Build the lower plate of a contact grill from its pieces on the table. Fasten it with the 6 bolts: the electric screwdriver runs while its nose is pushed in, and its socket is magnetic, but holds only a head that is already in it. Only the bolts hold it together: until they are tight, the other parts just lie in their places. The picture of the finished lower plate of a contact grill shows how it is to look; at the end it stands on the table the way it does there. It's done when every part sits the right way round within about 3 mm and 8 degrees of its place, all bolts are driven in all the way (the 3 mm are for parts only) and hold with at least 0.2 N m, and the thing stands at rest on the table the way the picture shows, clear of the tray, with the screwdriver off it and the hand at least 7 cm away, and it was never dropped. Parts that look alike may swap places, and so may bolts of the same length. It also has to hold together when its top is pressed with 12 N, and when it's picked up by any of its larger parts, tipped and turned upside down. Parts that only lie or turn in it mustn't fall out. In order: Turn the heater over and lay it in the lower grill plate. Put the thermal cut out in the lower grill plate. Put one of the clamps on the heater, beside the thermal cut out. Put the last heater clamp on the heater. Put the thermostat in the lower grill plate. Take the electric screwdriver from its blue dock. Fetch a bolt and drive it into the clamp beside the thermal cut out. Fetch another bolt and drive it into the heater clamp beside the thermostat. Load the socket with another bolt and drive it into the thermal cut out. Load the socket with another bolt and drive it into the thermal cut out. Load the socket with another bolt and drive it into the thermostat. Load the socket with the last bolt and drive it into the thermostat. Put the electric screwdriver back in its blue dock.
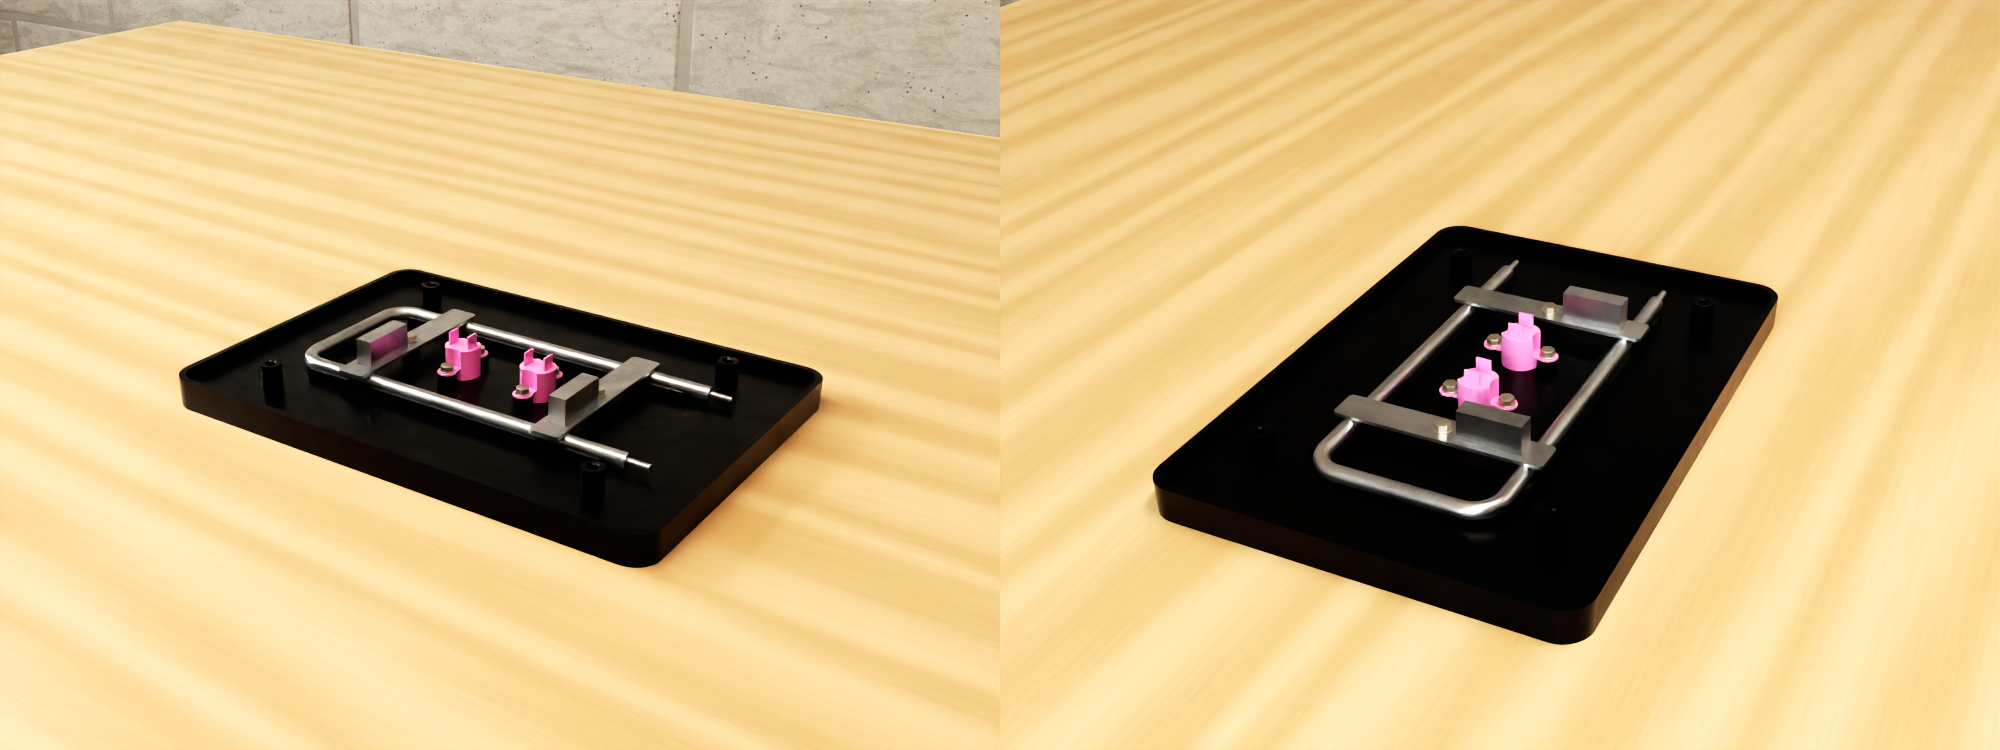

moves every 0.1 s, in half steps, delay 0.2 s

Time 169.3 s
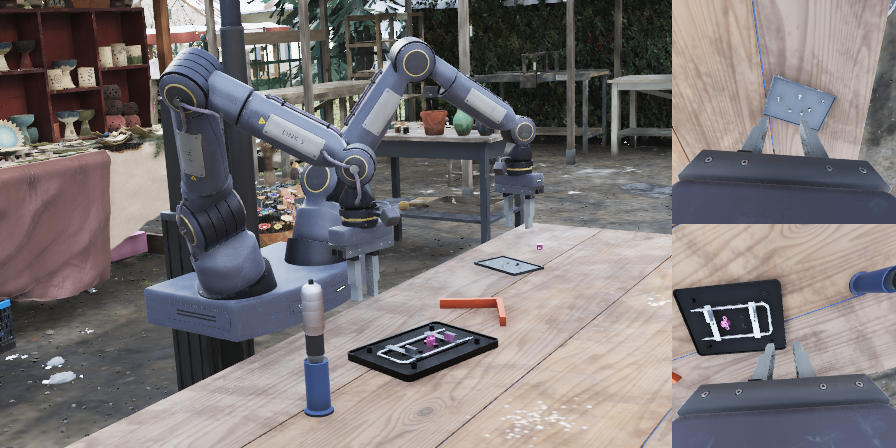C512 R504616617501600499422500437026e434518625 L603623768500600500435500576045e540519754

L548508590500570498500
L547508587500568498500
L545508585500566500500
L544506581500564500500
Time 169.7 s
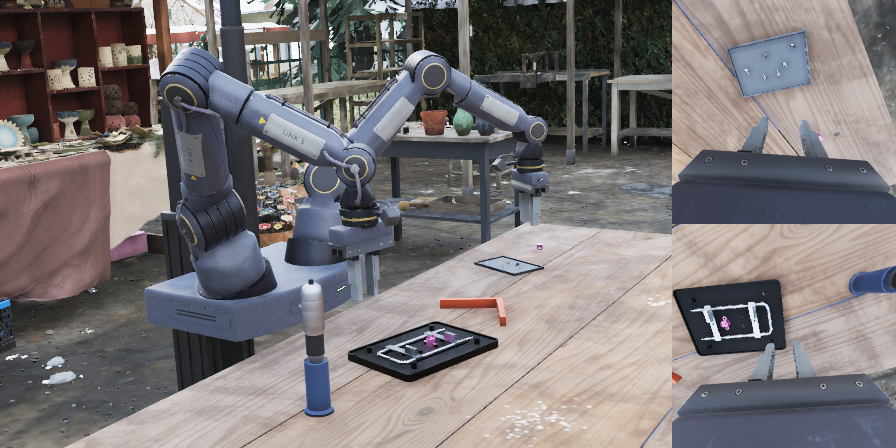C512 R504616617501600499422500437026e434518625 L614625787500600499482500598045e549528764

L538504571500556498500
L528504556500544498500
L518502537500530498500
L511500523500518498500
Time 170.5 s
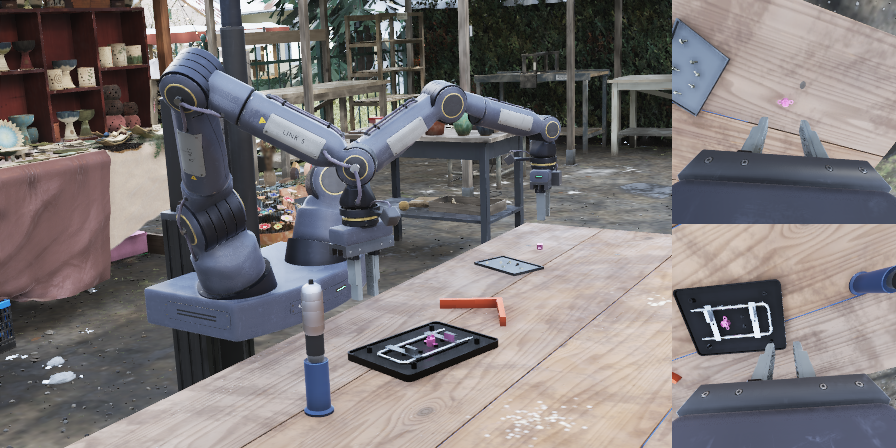C512 R504616617501600499422500437026e434518625 L627628810500600499543501590045e559545779

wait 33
L498496500500500500480
L498498500500504500500
L496500499500510500500
L496502499500522500500
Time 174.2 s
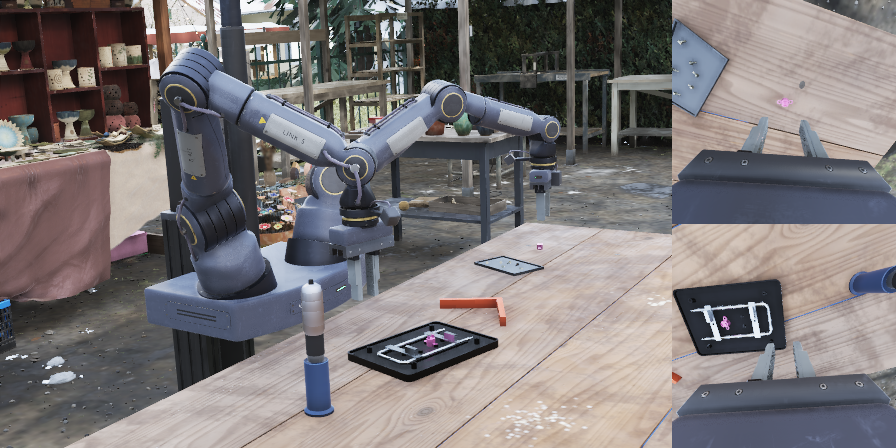C512 R504616617501600499422500437026e434518624 L627628810500600499544501590042e559545779

L496502501500534500500
L496506501500546500500
L496508501500556500500
L494508501500566500500
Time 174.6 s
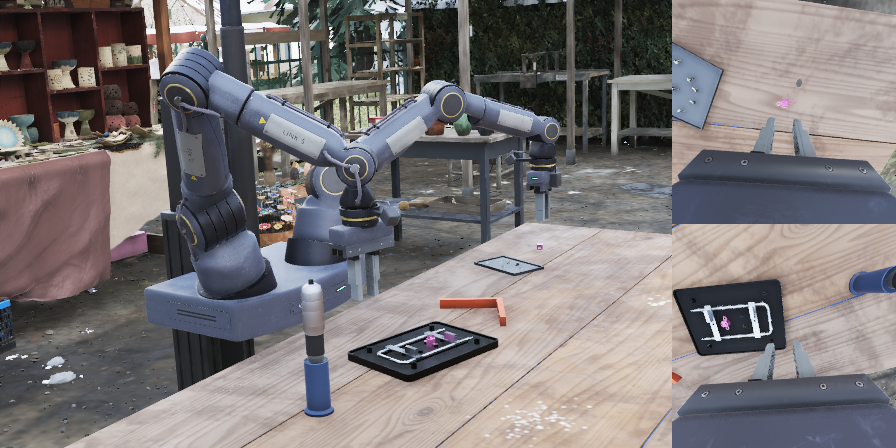C512 R504616617501600499422500437026e434518624 L627629810499600499560501580025e559545780

L494510501500570498500e499500504
L496510501500572498500
L494510501500572500500
L493510502500570500500
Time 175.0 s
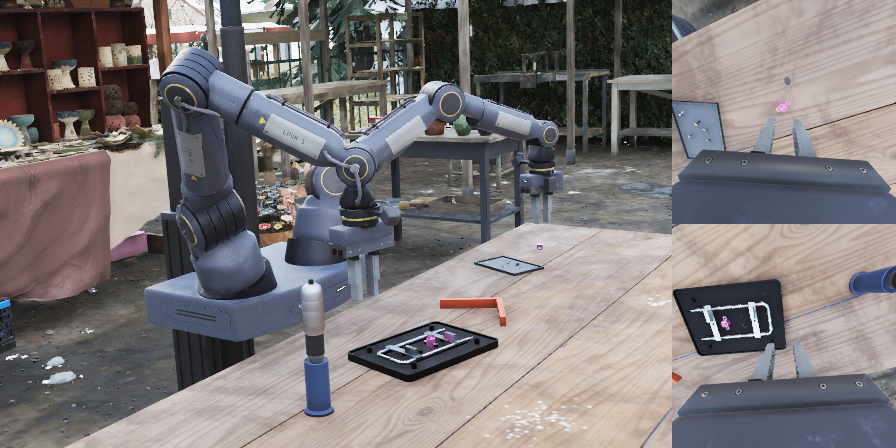C512 R504616617501600499422500437026e434519625 L626631810500600500593500536025e558545782

L495510503500568500500
L495512503500560498500
L496514501500550498500
L496514501500538500500
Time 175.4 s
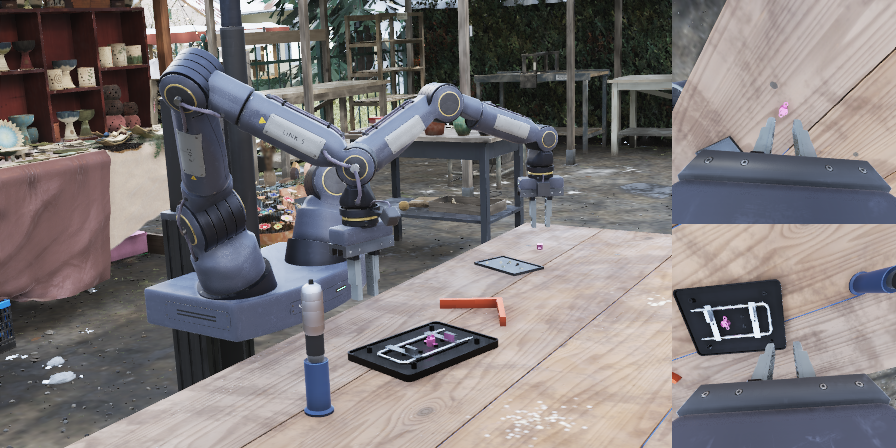C512 R504616617501600499422500437026e434519625 L625634811499600500600501491025e558546784

L496514499500526500500
L498512500500514500500
L498508500500506500500
L496504499
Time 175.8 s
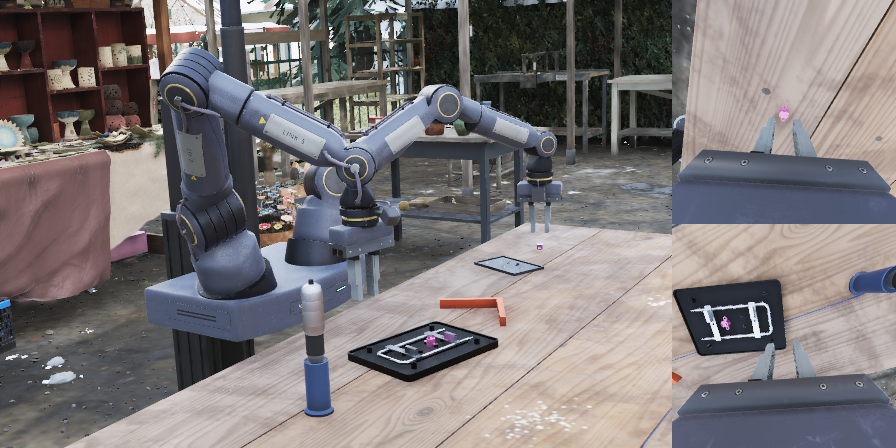C512 R504616617501600499422500437026e434519625 L624637811500600500594500467025e557547786

L496502499
hold
hold
hold
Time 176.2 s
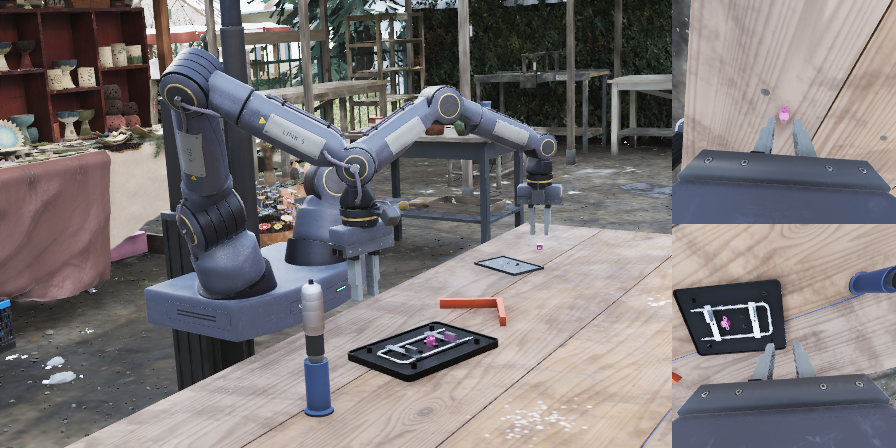C512 R504616617501600499422500437026e434519625 L624639811499600500594501466025e558548786

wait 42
L498500501
L498502501
L498504500
L498508500500498500500
L498510500
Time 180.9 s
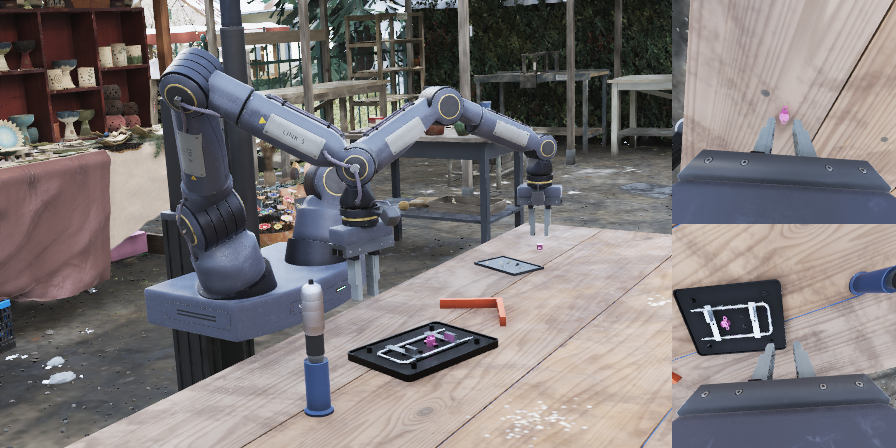C512 R504616617501600499422500437026e434519625 L624639811499600500594501466025e558548786

L498512501
L498512500
L498512500
L498508500
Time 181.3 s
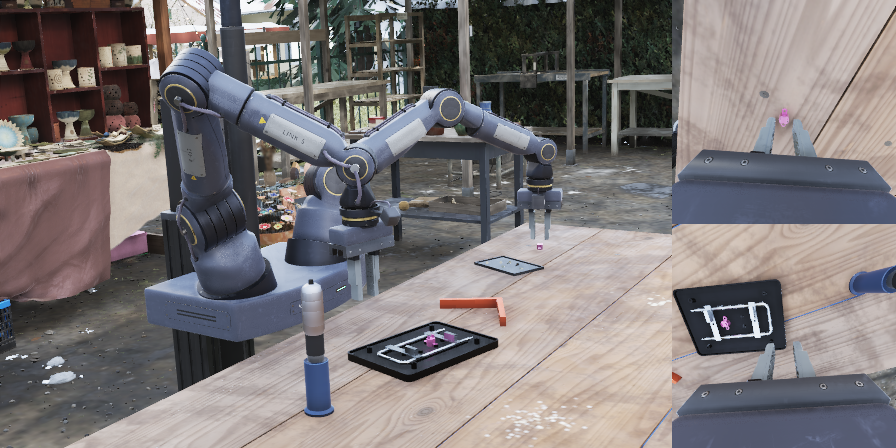C512 R504616617501600499422500437026e434519625 L624643811499600500594501466025e559550786

L496506499
L496504499
L498502500
hold
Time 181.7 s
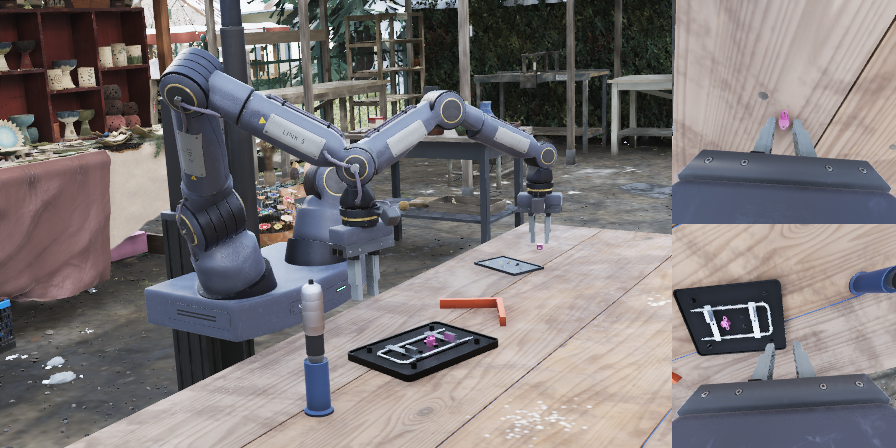C512 R504616617501600499422500437026e434519625 L624645811499600500594501466025e559551786

L498498500
L498498500500500498475
hold
hold
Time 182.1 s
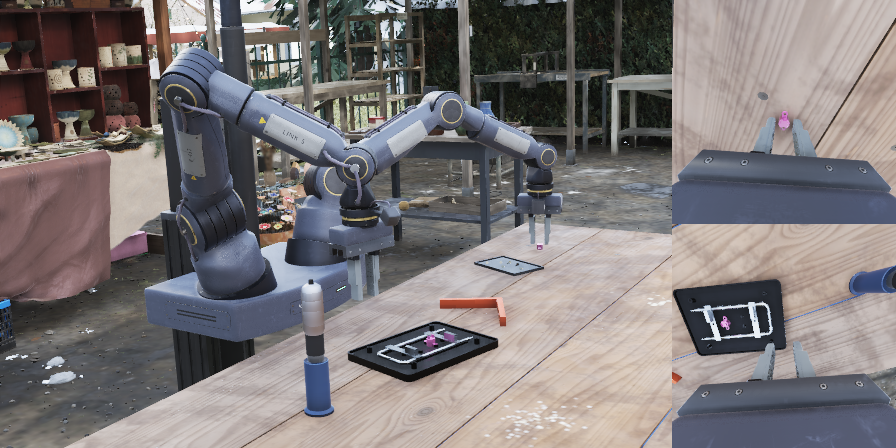C512 R504616617501600499422500437026e434519625 L624645811500600500594500466025e559551786

hold
hold
hold
hold
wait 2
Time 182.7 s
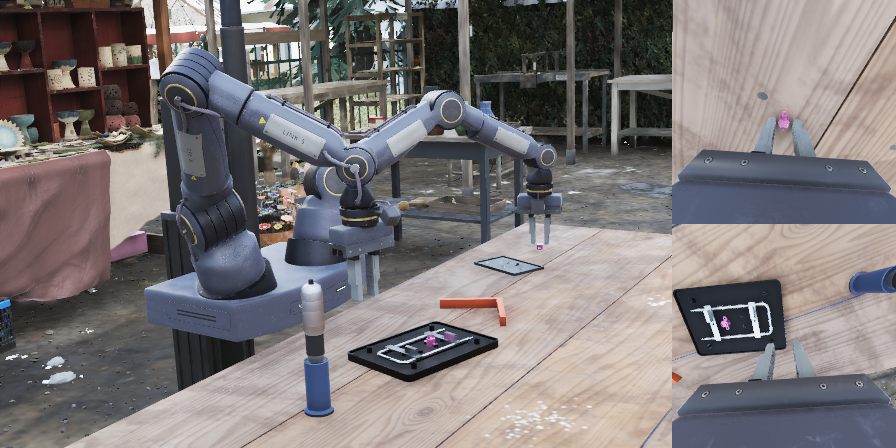C512 R504616617501600499422500437026e434519625 L624645811500600500594500466017e559551786

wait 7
L498496500
L498490500
L498482501
L498468501
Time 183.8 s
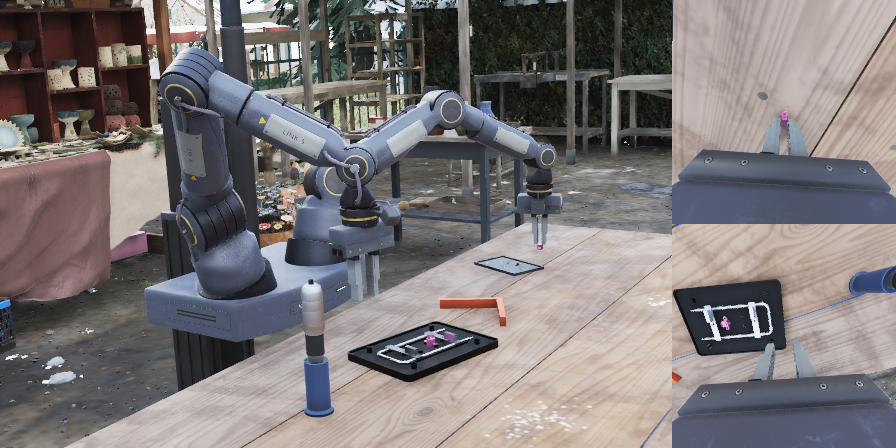C512 R504616617501600499422500437026e434519625 L624644811500600500594500466010e559550786

L498456500
L498446500
L498446500
L498458500
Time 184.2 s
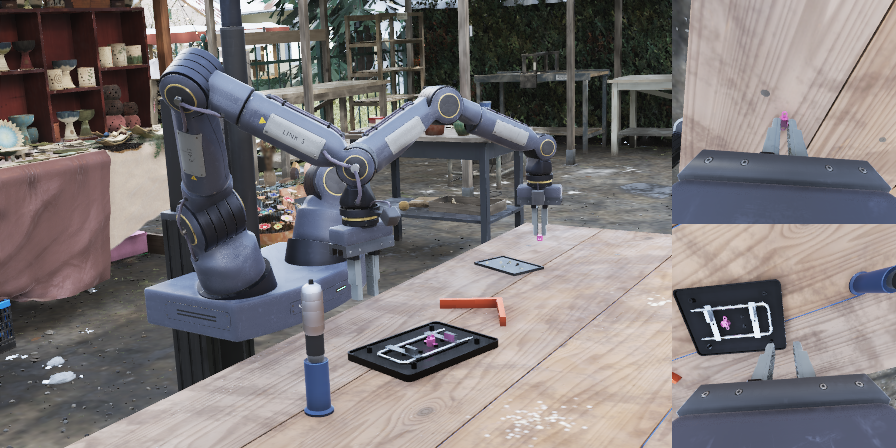C512 R504616617501600499422500437026e434519625 L624638811500600500594500466010e558548786

L497474497
L498486500
hold
L498498500
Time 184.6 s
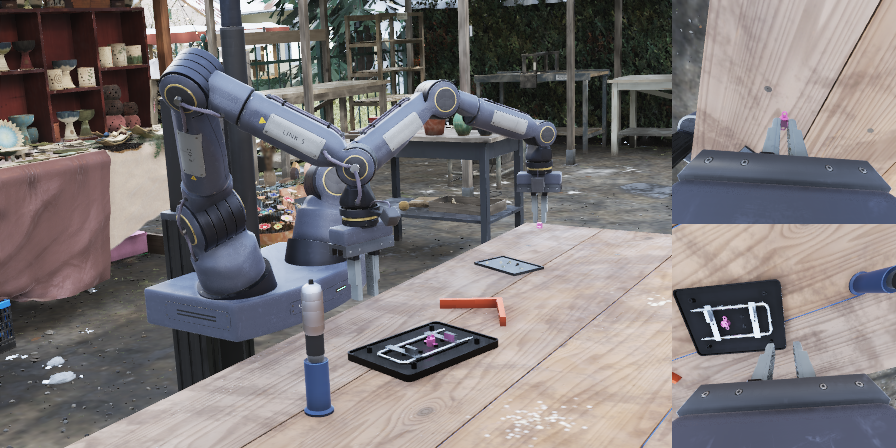C512 R504616617501600499422500437026e434519625 L624630811500600500594500466010e556544785

hold
hold
B500497500
B500488500
B500479500
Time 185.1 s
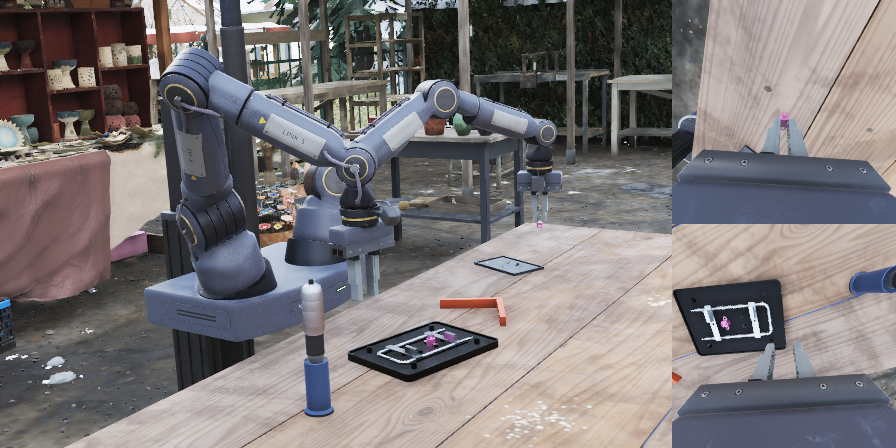C512 R504616617501600499422500437026e434519625 L624630811500600500594500466010e556544785

B500478500
B500487500
hold
hold
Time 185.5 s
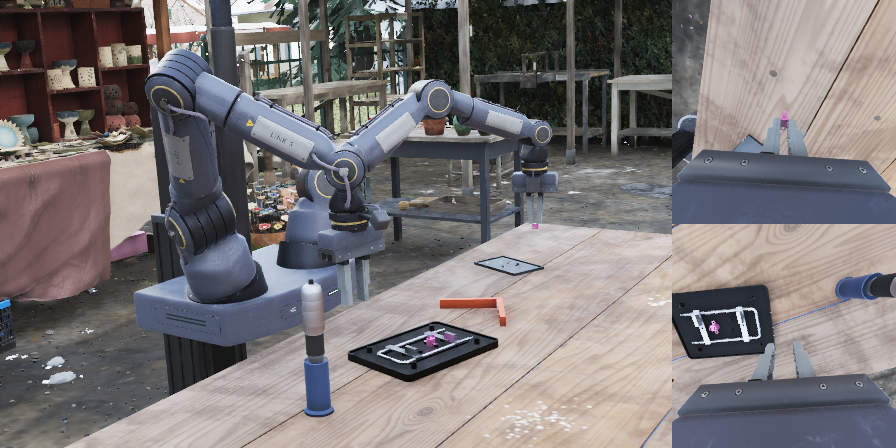C512 R498616610501600499422500437026e430519619 L619629804500600500594500466010e551544780

hold
R496500499
hold
hold
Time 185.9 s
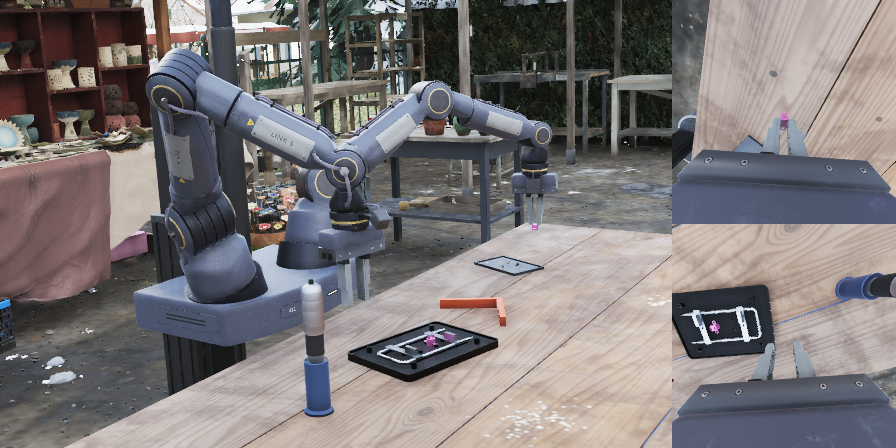C512 R499616611501600499422500437026e430519618 L620630805500600500594500466010e551544779

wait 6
R498498500500500500540
R494494499500500500540 L495498495
R490486498500498500540 L491498487500498500500
R484470496500496500540 L482496471500496500500
R477454492500496500532 L475496457500492500500
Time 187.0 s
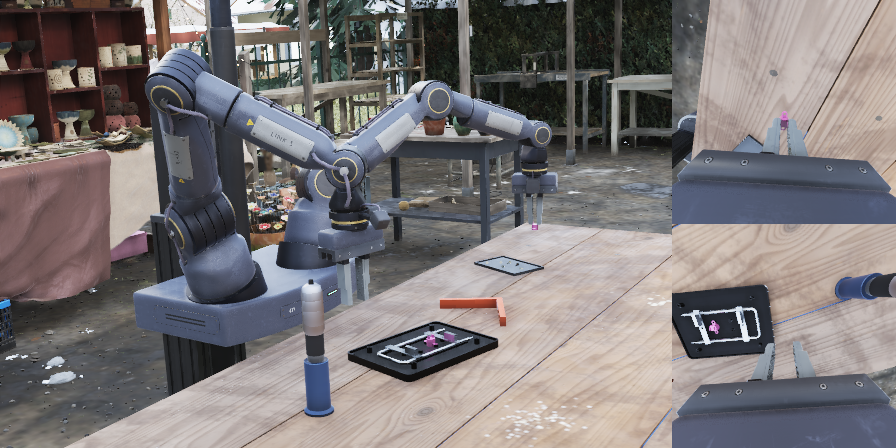C512 R499615611501600499422500437031e429518619 L619630804500600500594500467010e551543779

R470436489500494500500 L469496443500490500500
R464422485500492500500 L461498431500488500500
R461412484500492500500 L456498419500488500500
R461410484502492500500 L455498415500486500500
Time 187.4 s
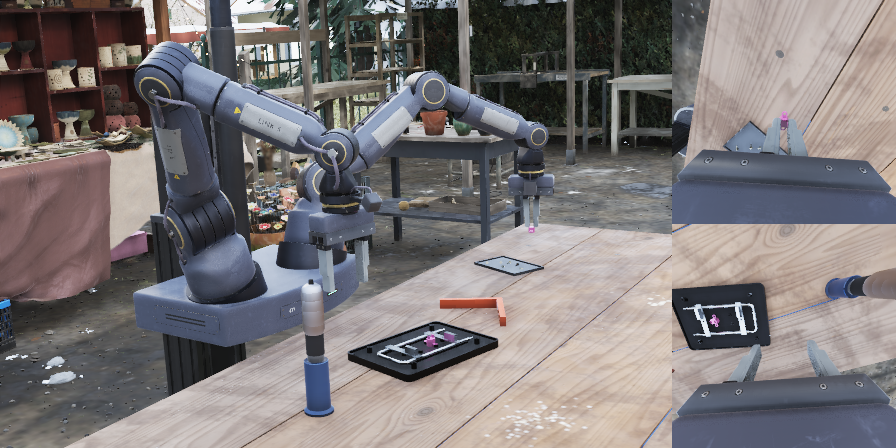C512 R495606609501600499424500434071e423515624 L615630796500600500596500471010e548537776

R461414482502490500500 L455498415500486500500
R462420478500490502500 L453498413500486502500
R468436470500492502500 L453498413500486502500
R475460459500492500500 L453498414500486500500
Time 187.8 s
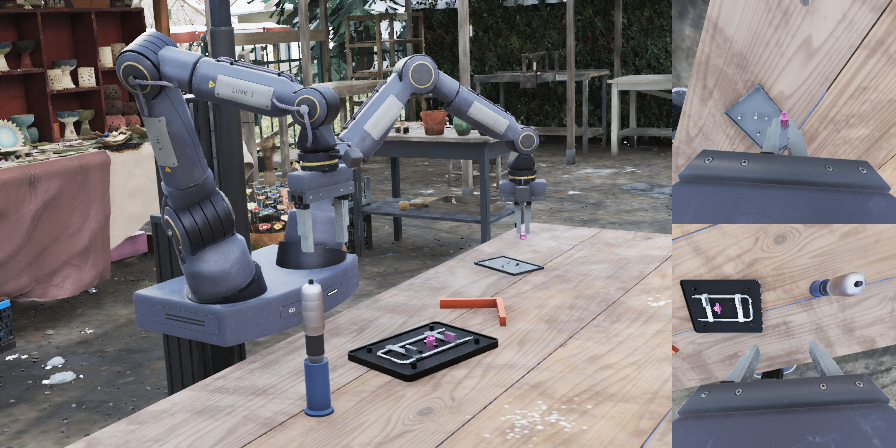C512 R486585606501600499430500429070e413509636 L604630776500600500598500483010e540525767

R483488444500490500500 L451498412500484500500
R490512432500490500500 L453498413500486500500
R496532423500492502500 L454500411500486500500
R503540420500492502500 L453500413500486502500
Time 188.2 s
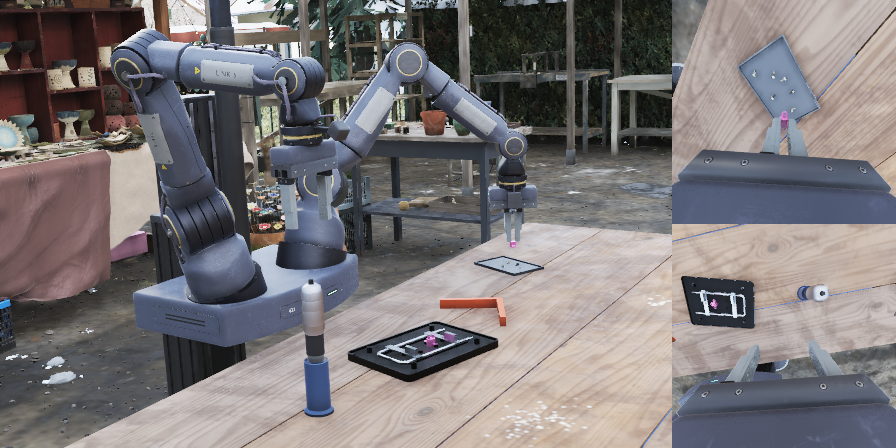C512 R482578598501600499434500425070e413509636 L596630760500600501600500492010e536521763

R503540427500494500500 L453500414498486501500
R502534439500494500500 L453500414498486500500
R500524457e508522465 L453498413500484500500
R498514473498498500500 L453498413500484500500
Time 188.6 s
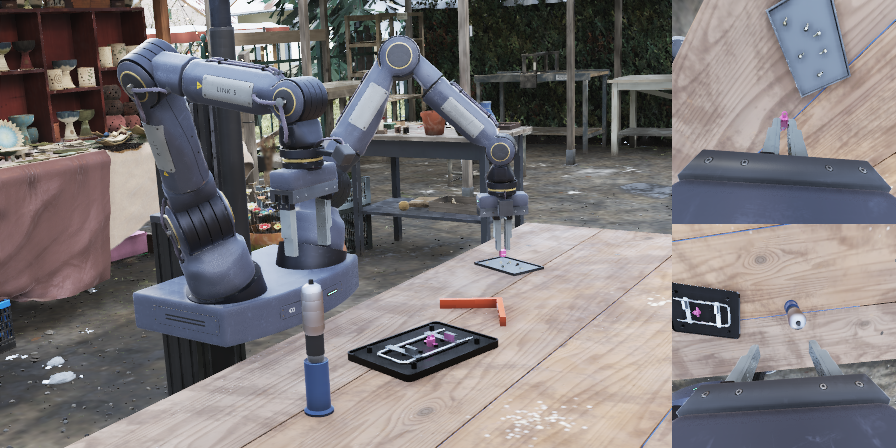C512 R482585581500600500439500421070e418514625 L586630741499600501600501503010e532517757

R499506487498498500500 L453500413500486500500
L453502413500486500500e491494453
L455500415500486502500
L453498414498486501500
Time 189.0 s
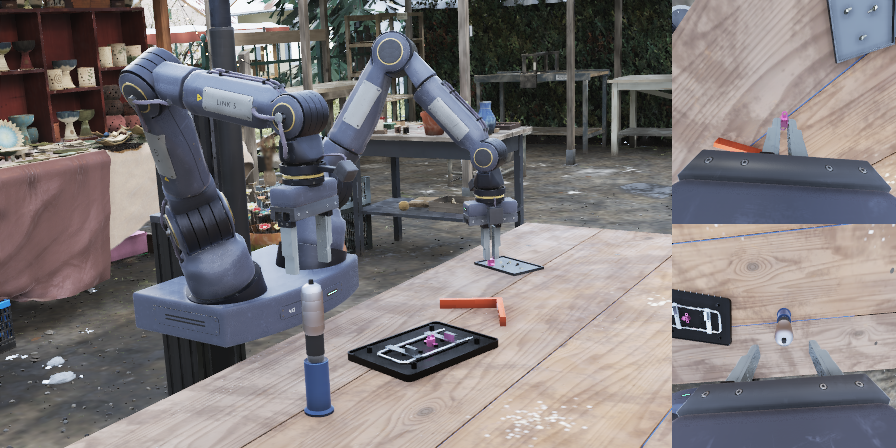C512 R482589574500600500441500419070e419517620 L576630722500600501599500514010e529515750

L452500416498486500500
L453500414500484500500
L455500413500484500500
L457500415500486500500
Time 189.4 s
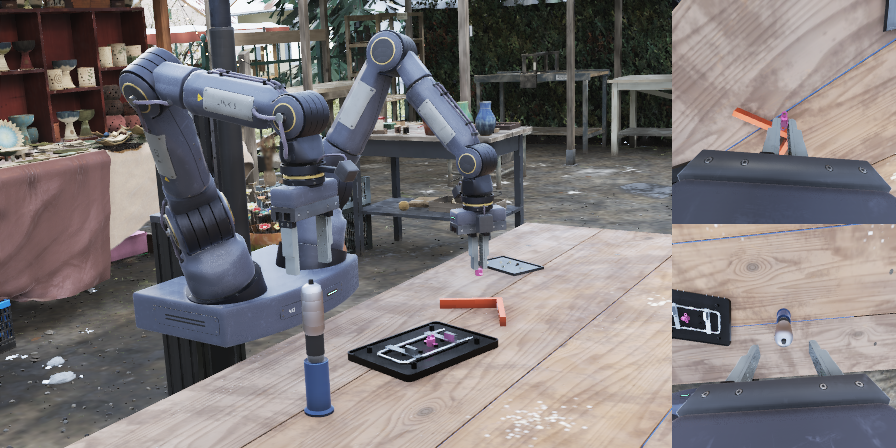C512 R482589574500600499441499419070e419517620 L566631704500600501597500524010e527514740

L455500415500486500500
L453498413498486501500
L455498415498486501500
L455498415498486500500
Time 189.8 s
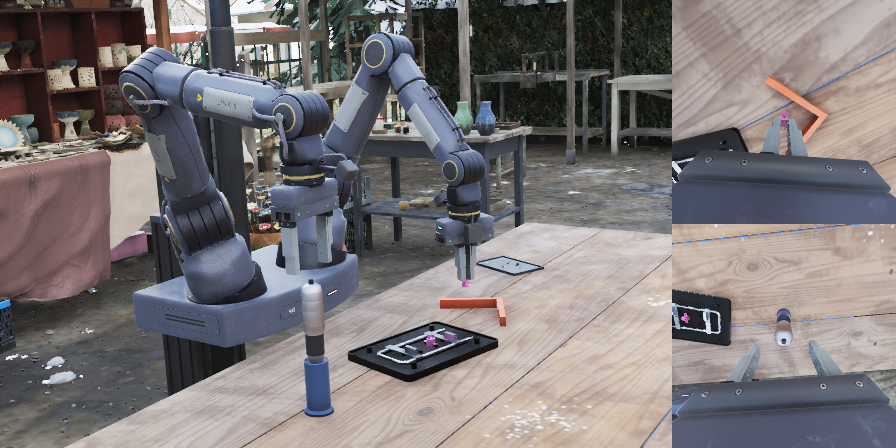C512 R482589574500600499441499419070e419517620 L556631685500600502594500535010e524515728

L455498415500486500500
L453498414500486500500e470516437
L454500417500486500500
L454500417498486500500
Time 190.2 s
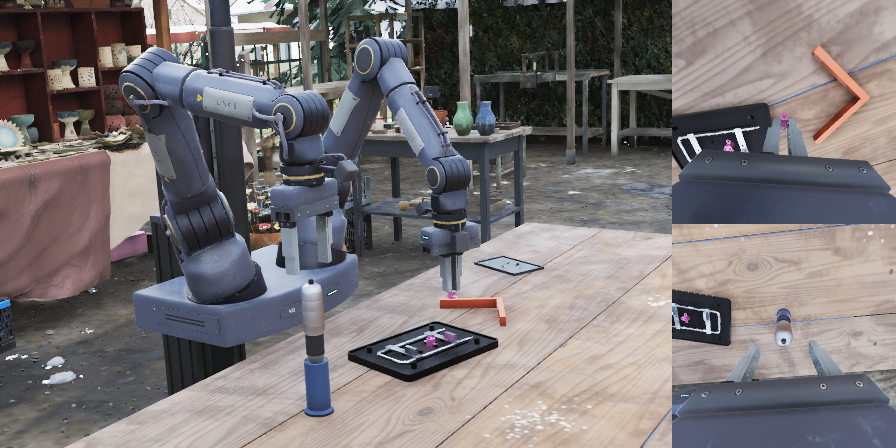C512 R482589574500600499441499419070e419517620 L545631663499600501589500546010e517518712

R500498502 L456500417498486500500
L456500417498486500500
L459506424500486502500
L463510433500488500500
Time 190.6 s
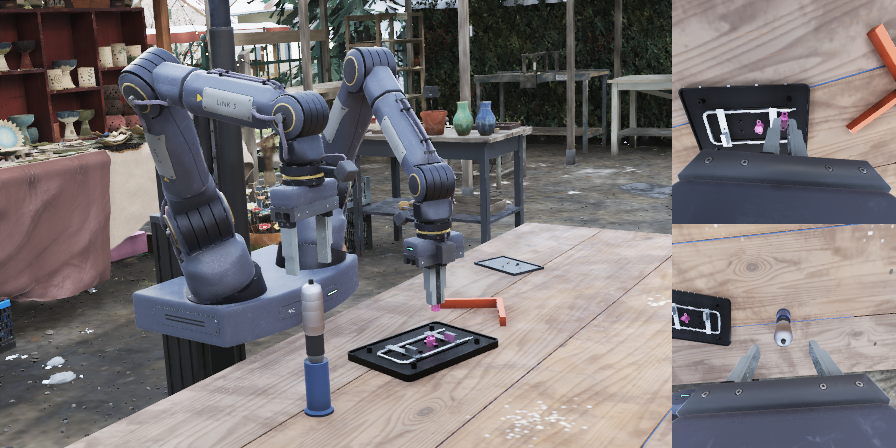C512 R482589574500600499441499419070e419517620 L535631645500600501583500556010e511523700

L471518448498492500500
L478522462498494500500
L489526479
L494524490
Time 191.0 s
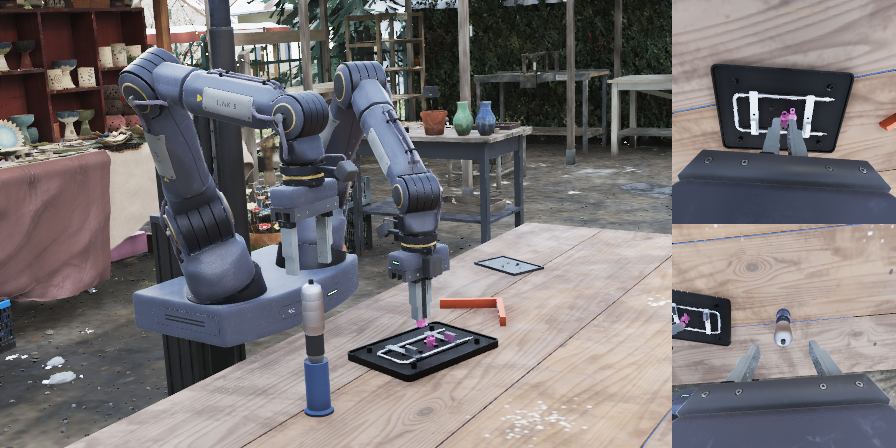C512 R482589574500600499441499419070e419517620 L528633633500600501579500562010e507528693

L498520500
L500514502
L500508502
L500502502
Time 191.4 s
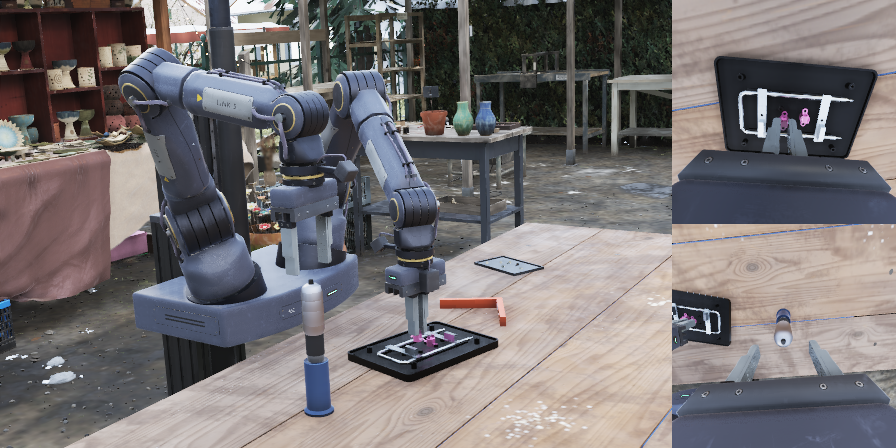C512 R482589574500600499441499419070e419517620 L526639629499600501578500563010e507533689

hold
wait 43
L499500504
hold
L499502504500498500500
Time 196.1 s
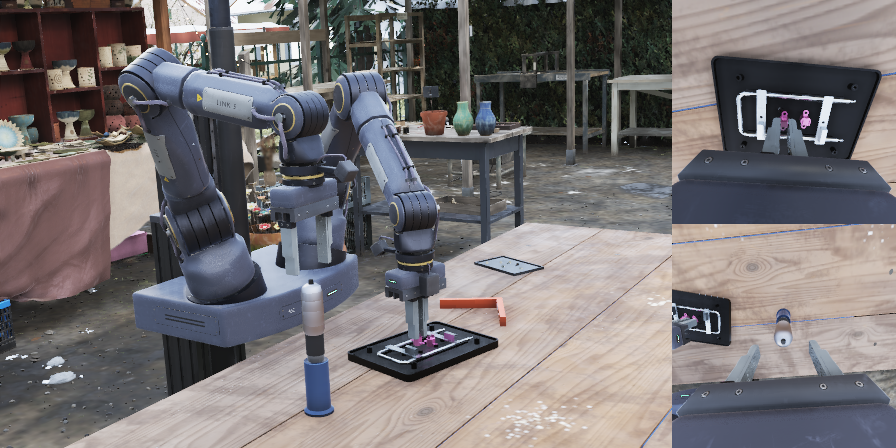C512 R482589574500600499441499419070e419517620 L526640629499600501578500563010e507533688

L501504504
L501504504
L500504502
L498504501
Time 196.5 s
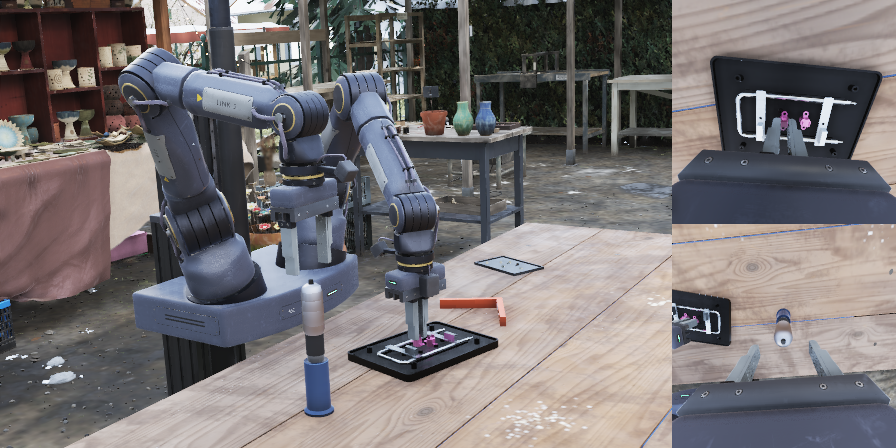C512 R482589574500600499441499419070e419517620 L526641630499600501577500563010e507533688

L498502501
L496500501
L496500499
L494500499
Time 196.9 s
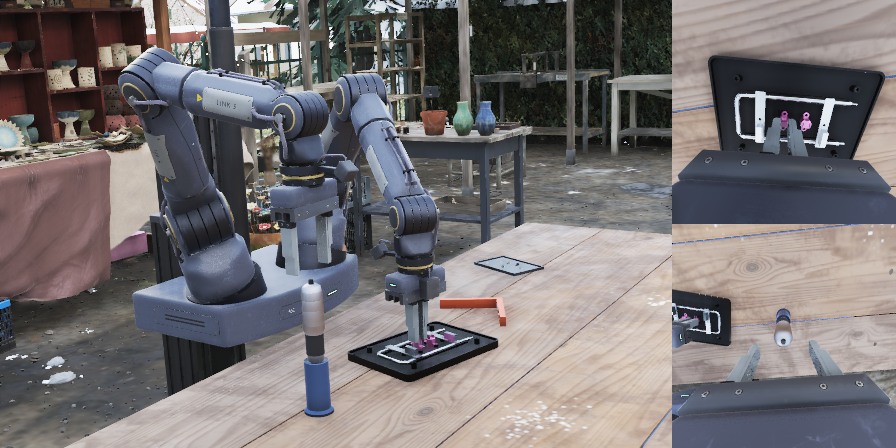C512 R482589574500600499441499419070e419517620 L526642630499600501577500563010e507534688

L494498499
L494498501
hold
hold
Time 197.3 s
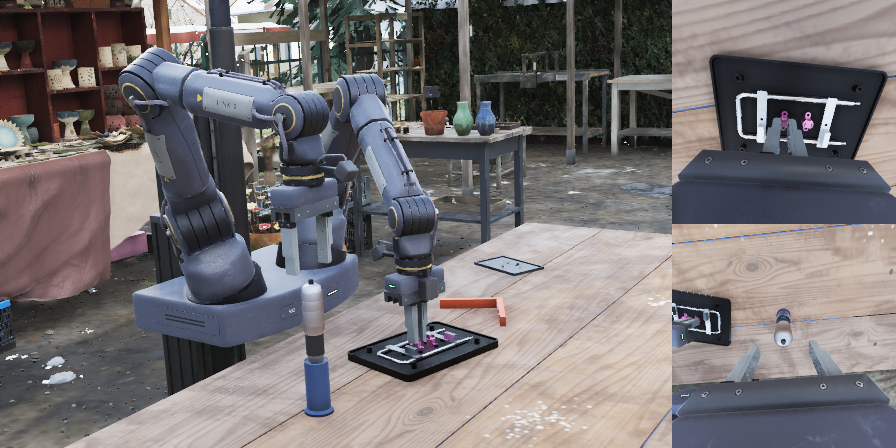C512 R482589574500600499441499419070e419517620 L526642629500600501577500563010e506534687

L495500503
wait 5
L495502503
L495504503
L497506503
L499506504500500500500
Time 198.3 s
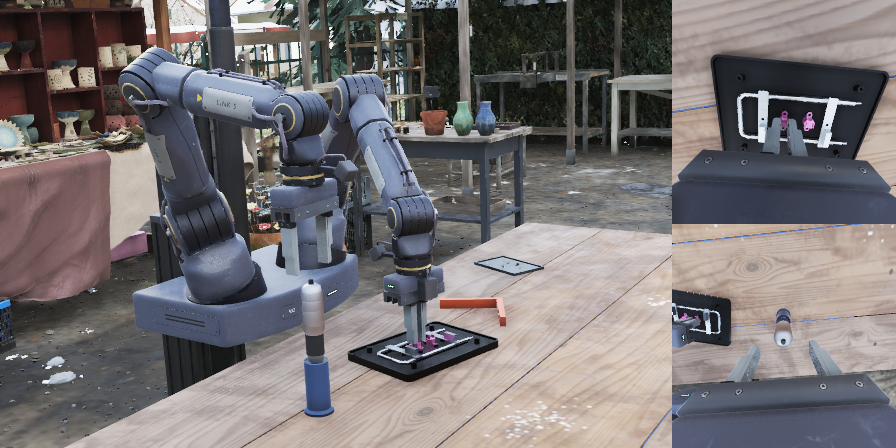C512 R482589574500600499441499419070e419517620 L526642628500600501577500563010e506534687

L499504504
L500498502
L499498504
hold
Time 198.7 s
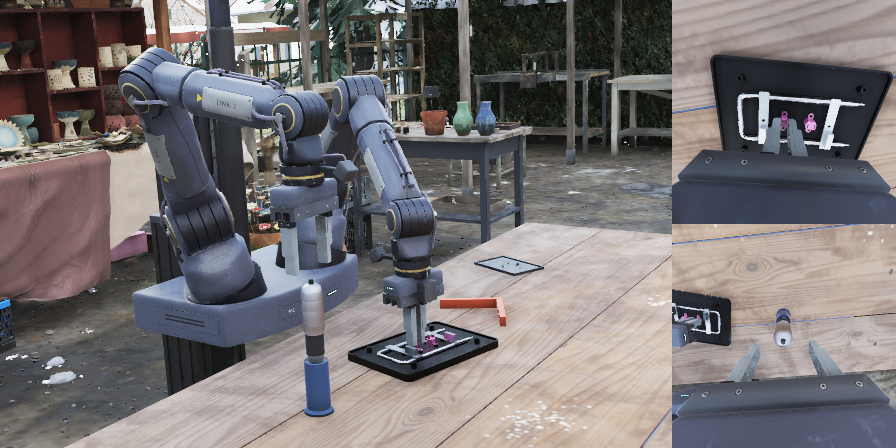C512 R482589574500600499441499419070e419517620 L525643628500600500577500563010e506534687

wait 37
L499498504500500500514
L499498504500500500509
hold
hold
hold
hold
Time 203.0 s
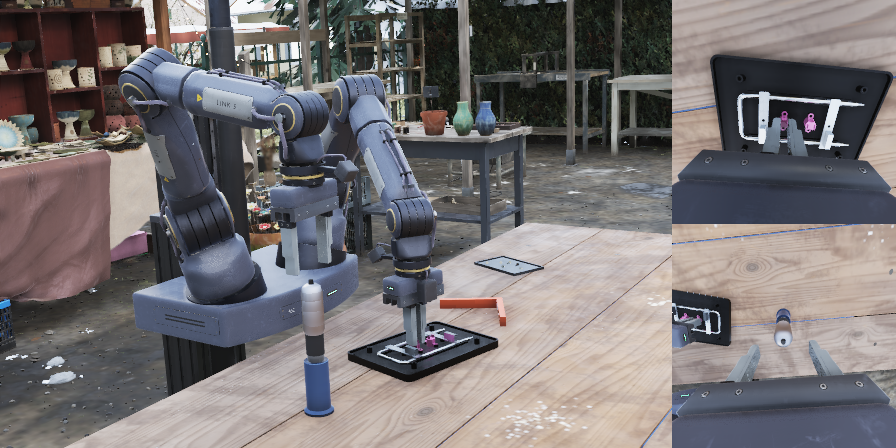C512 R482589574500600499441499419070e419517620 L525643629500600500577500563015e506534687

hold
L500494502
L500486502
L500474502
L499466504
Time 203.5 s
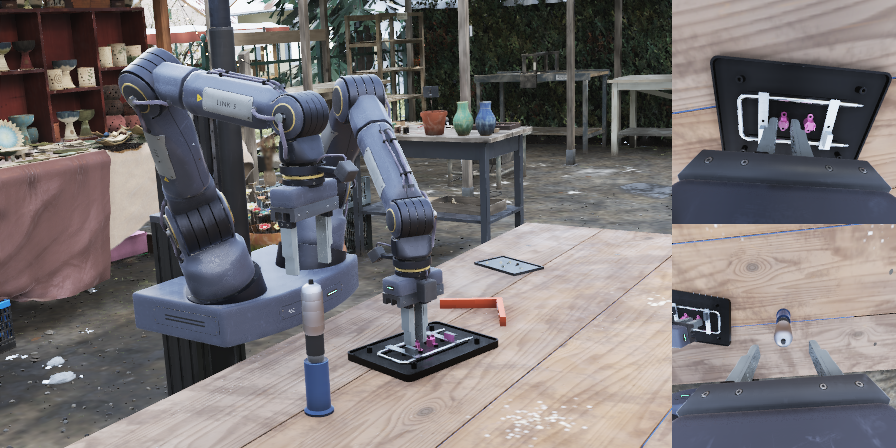C512 R482589574500600499441499419070e419517620 L525642629500600500577500563019e506533688

L499462504
L500464502
L500474502
L500482502
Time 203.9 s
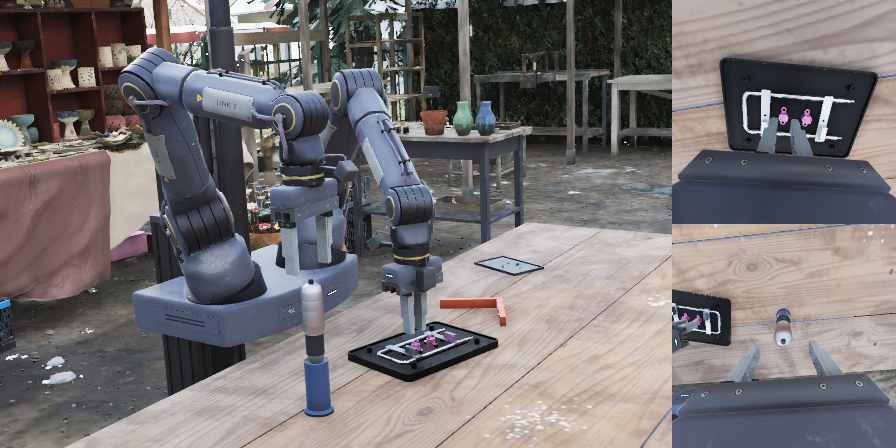C512 R482589574500600499441499419070e419517620 L525636629500600500577500563019e506531690

L500492502
hold
L500498502
hold
